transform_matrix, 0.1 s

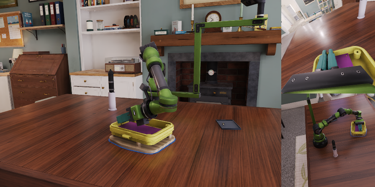R 471 7 73, -17 -90 -40, -95 25 -17, 8. Camera 1210 401 343, -90 -38 -20, -38 92 -2
matrix: -0.250 -0.954 -0.167 0.471 -0.354 0.251 -0.901 0.007 0.901 -0.166 -0.400 0.073; gripper: 0.008

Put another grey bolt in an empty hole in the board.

matrix: -0.337 -0.932 -0.137 0.469 -0.352 0.259 -0.900 0.007 0.873 -0.255 -0.415 0.074; gripper: 0.005
